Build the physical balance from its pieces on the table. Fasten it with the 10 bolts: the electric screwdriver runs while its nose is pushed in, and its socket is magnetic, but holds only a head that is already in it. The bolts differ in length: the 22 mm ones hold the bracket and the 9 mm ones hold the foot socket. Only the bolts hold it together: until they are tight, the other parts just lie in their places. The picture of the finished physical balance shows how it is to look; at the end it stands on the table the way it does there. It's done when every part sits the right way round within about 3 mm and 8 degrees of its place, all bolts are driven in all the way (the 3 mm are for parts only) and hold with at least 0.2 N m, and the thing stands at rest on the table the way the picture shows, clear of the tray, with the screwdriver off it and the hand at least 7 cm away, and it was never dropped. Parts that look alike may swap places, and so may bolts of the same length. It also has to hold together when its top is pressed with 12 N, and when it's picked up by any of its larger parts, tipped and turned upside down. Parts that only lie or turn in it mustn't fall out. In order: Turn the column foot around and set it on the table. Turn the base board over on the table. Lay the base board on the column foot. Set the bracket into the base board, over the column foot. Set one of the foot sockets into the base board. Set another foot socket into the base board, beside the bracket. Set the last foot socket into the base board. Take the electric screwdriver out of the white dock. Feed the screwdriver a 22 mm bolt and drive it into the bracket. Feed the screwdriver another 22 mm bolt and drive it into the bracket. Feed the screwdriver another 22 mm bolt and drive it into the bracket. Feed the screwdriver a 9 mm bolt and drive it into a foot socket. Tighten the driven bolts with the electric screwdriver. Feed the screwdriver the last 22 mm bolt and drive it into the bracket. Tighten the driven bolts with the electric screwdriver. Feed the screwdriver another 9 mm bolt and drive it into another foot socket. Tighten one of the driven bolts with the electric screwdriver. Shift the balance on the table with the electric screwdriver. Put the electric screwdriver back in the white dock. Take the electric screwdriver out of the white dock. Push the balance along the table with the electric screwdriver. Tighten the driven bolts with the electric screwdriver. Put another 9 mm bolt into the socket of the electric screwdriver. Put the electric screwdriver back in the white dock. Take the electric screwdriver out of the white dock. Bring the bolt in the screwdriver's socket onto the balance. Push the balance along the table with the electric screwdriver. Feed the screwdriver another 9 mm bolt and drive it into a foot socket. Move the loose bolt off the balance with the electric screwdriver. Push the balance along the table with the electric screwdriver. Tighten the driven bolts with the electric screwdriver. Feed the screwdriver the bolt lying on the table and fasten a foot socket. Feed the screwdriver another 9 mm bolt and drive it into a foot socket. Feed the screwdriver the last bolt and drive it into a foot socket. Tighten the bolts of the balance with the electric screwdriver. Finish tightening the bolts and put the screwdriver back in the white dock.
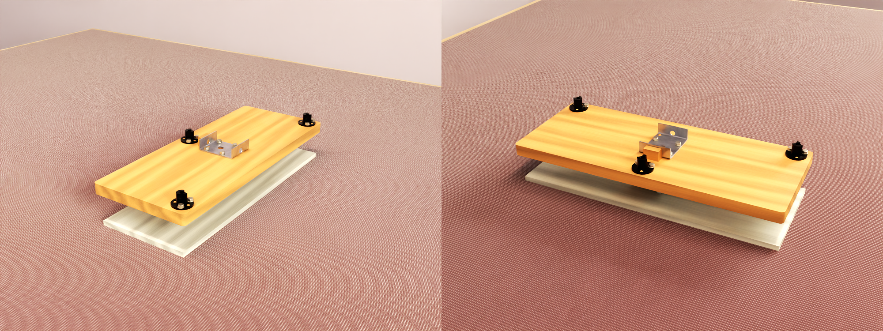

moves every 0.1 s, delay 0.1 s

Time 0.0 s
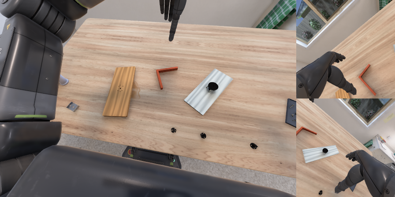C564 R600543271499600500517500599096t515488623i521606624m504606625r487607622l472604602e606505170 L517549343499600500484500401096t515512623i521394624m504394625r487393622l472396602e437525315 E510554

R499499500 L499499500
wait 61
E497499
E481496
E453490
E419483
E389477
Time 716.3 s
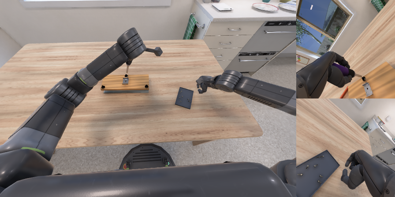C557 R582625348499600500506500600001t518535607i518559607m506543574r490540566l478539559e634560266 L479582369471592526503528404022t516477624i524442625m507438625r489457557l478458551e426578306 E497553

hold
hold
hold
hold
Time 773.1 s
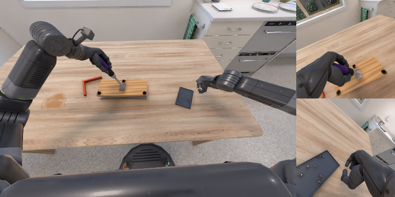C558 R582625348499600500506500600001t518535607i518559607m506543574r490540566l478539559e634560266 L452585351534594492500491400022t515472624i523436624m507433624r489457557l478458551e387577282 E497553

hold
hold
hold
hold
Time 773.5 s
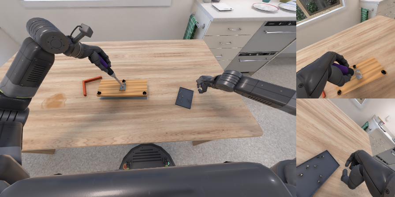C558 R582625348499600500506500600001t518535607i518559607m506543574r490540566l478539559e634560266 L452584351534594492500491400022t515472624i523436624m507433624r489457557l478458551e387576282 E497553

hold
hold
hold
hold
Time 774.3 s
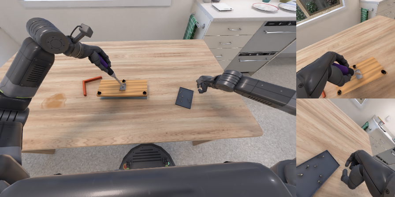C557 R582625348499600500506500600001t518535607i518559607m506543574r490540566l478539559e634560266 L452584351534594492500491400022t515472624i523436624m507433624r489457557l478458551e387576282 E497553

hold
hold
hold
hold
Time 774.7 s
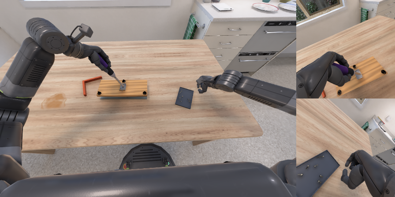C557 R582625348499600500506500600001t518535607i518559607m506543574r490540566l478539559e634560266 L452584351534594492500491400022t515472624i523436624m507433624r489457557l478458551e387576282 E497553

hold
Lt499479493
hold
hold
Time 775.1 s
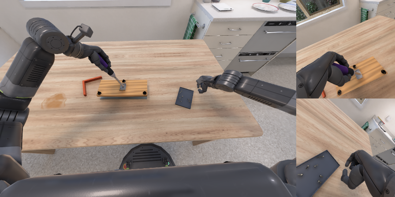C557 R582625348499600500506500600001t518535607i518559607m506543574r490540566l478539559e634560266 L452584351534594492500491400022t515472624i523436624m507433624r489457557l478458551e387576282 E497553

hold
hold
hold
hold
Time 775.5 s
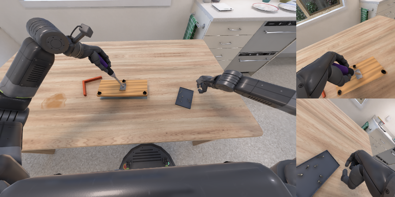C557 R582625348499600500506500600001t518535607i518559607m506543574r490540566l478539559e634560266 L452584351534594492500491400022t515472624i523436624m507433624r489457557l478458551e387576282 E497553

hold
hold
Lm499510496
hold
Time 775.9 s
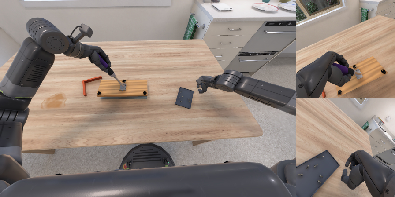C557 R582625348499600500506500600001t518535607i518559607m506543574r490540566l478539559e634560266 L452584351534594492500491400022t515472624i523436624m507433624r489457557l478458551e387576282 E497553

hold
hold
hold
hold
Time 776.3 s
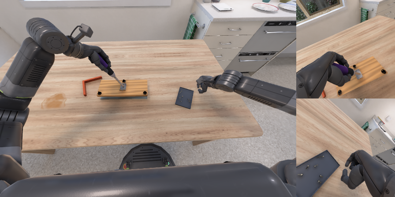C557 R582625348499600500506500600001t518535607i518559607m506543574r490540566l478539559e634560266 L452584351534594492500491400022t515472624i523436624m506434624r489457557l478458551e387576282 E497553

hold
hold
hold
hold
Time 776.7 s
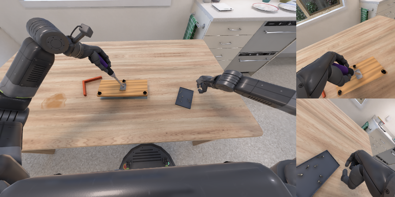C557 R582625348499600500506500600001t518535607i518559607m506543574r490540566l478539559e634560266 L452584351534594492500491400022t515472624i523436624m506434624r489457557l478458551e387576282 E497553

hold
hold
hold
hold
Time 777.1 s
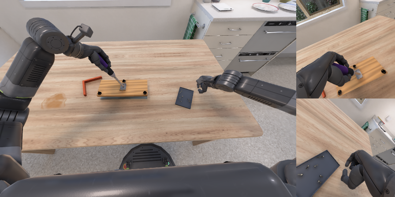C557 R582625348499600500506500600001t518535607i518559607m506543574r490540566l478539559e634560266 L452584351534594492500491400022t515472624i523436624m506434624r489457557l478458551e387576282 E497553

hold
hold
hold
Lt498479493
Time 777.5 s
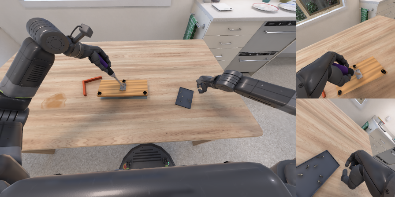C557 R582625348499600500506500600001t518535607i518559607m506543574r490540566l478539559e634560266 L452584351534594492500491400022t515472624i523436624m506434624r489457557l478458551e387576282 E497553

hold
hold
hold
hold
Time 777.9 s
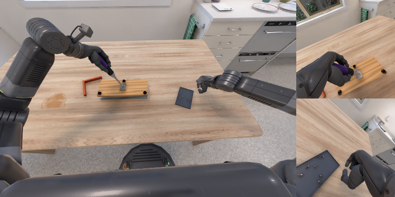C557 R582625348499600500506500600001t518535607i518559607m506543574r490540566l478539559e634560266 L452584351534594492500491400022t515472624i523436624m506434624r489457557l478458551e387576282 E497553

hold
hold
hold
hold
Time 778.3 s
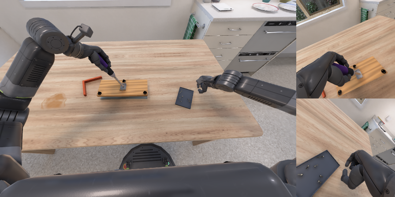C557 R582625348499600500506500600001t518535607i518559607m506543574r490540566l478539559e634560266 L452584351534594492500491400022t515472624i523436624m506434624r489457557l478458551e387576282 E497553

hold
hold
hold
hold
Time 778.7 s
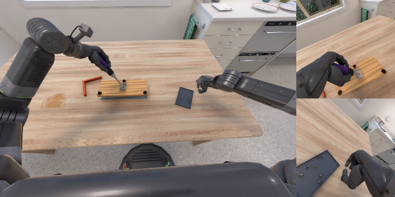C557 R582625348499600500506500600001t518535607i518559607m506543574r490540566l478539559e634560266 L452584351534594492500491400022t515472624i523436624m506434624r489457557l478458551e387576282 E497553

hold
hold
hold
hold
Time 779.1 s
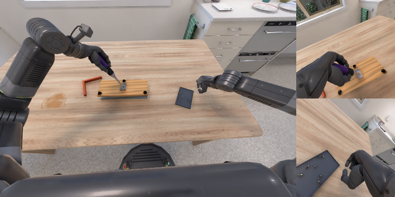C557 R582625348499600500506500600001t518535607i518559607m506543574r490540566l478539559e634560266 L452584351534594492500491400022t515472624i523436624m506434624r489457557l478458551e387576282 E497553

hold
hold
hold
hold
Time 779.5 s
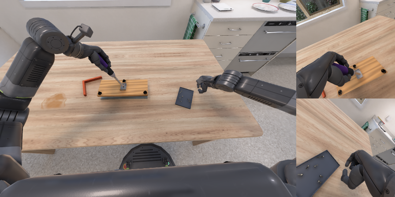C557 R582625348499600500506500600001t518535607i518559607m506543574r490540566l478539559e634560266 L452584351534594492500491400022t515472624i523436624m506434624r489457557l478458551e387576282 E497553

hold
hold
hold
hold
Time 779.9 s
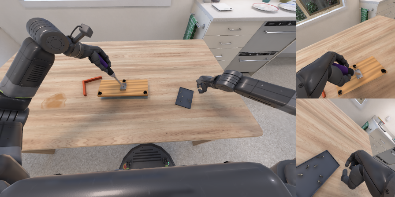C557 R582625348499600500506500600001t518535607i518559607m506543574r490540566l478539559e634560266 L452584351534594492500491400022t515472624i523436624m506434624r489457557l478458551e387576282 E497553

hold
hold
hold
hold
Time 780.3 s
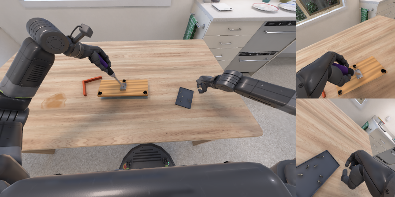C557 R582625348499600500506500600001t518535607i518559607m506543574r490540566l478539559e634560266 L452584351534594492500491400022t515472624i523436624m506434624r489457557l478458551e387576282 E497553

hold
hold
Li499508498
hold
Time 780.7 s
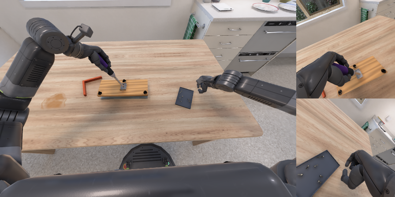C557 R582625348499600500506500600001t518535607i518559607m506543574r490540566l478539559e634560266 L452584351534594492500491400022t515472624i523436624m506434624r489457557l478458551e387576282 E497553

hold
hold
hold
hold
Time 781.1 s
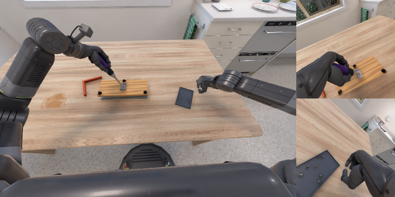C557 R582625348499600500506500600001t518535607i518559607m506543574r490540566l478539559e634560266 L452584351534594492500491400022t515472624i523437624m506434624r489457557l478458551e387576282 E497553

hold
hold
hold
hold
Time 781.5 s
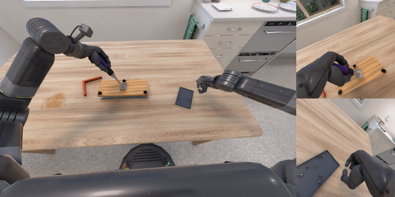C557 R582625348499600500506500600001t518535607i518559607m506543574r490540566l478539559e634560266 L452584351534594492500491400022t515472624i523437624m506434624r489457557l478458551e387576282 E497553

hold
hold
hold
hold
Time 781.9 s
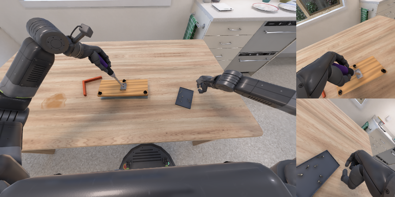C557 R582625348499600500506500600001t518535607i518559607m506543574r490540566l478539559e634560266 L452584351534594492500491400022t515472624i523437624m506434624r489457557l478458551e387576282 E497553

hold
Lm501511496
hold
Lm500510496
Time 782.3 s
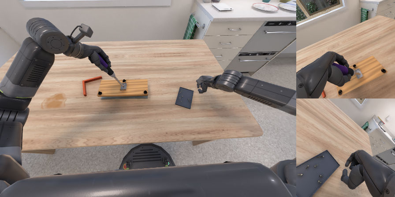C557 R582625348499600500506500600001t518535607i518559607m506543574r490540566l478539559e634560266 L452584351534594492500491400022t515472624i523437624m506434624r489457557l478458551e387576282 E497553

hold
Lt499479493
hold
hold
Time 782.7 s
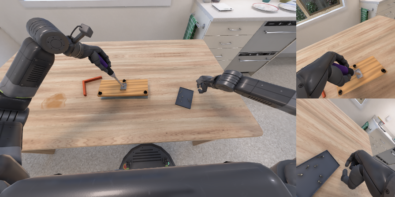C557 R582625348499600500506500600001t518535607i518559607m506543574r490540566l478539559e634560266 L452584351534594492500491400022t515472624i523437624m506434624r489457557l478458551e387576282 E497553

hold
hold
hold
hold
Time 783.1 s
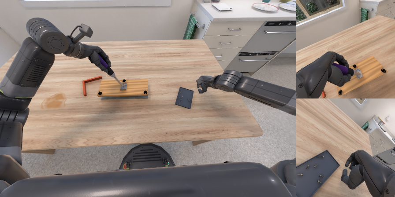C557 R582625348499600500506500600001t518535607i518559607m506543574r490540566l478539559e634560266 L452584351534594492500491400022t515472624i523437624m506434624r489457557l478458551e387576282 E497553

hold
hold
hold
hold
